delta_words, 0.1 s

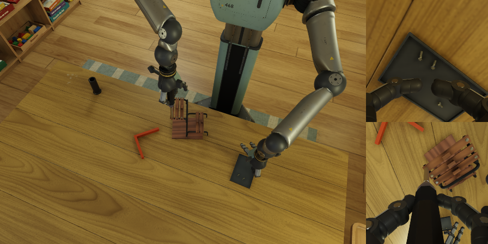R -49 820 630, 2 100 -1, 54 0 84, 21, tips 0 -21 144, 23 77 145, 0 18 145, -23 78 145. L 321 1105 459, -1 99 11, 14 11 -98, 9, tips 0 14 129, 23 -103 129, 0 -12 131, -23 -103 129. Base. Camera 1143, 0 85 53, 100 0 0

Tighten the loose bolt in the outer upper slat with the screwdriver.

R right 1 down 2 away 1 close 15t500520492m500470484r500501500 L right 0 open 1t500500500i500500500m500500500r500500500 B500500500
